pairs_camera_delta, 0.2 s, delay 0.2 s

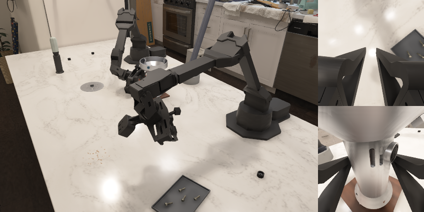R -28 -125 1192, 95 26 -19, -30 48 -82, 60. L 43 90 733, 44 61 66, 15 67 -72, 17. Camera 565, 0 -87 -49

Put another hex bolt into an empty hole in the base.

R: position x=+0 y=+0 z=+0 grip=-4 | L: position x=+10 y=+73 z=-41 rotation rx=-10.5 ry=-13.2 rz=-13.4
